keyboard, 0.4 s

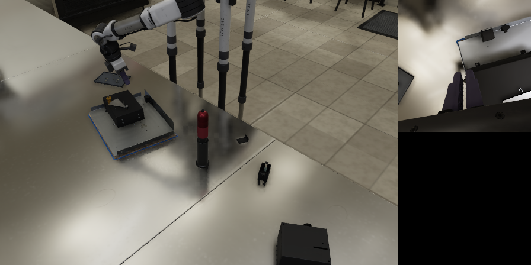R -304 745 1224, 25 96 11, 46 -2 -89, 6. Base. Camera 856, 0 64 77, 100 0 0

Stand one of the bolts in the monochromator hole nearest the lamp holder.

> d46 f4 s61 k6 q1 j12 x6
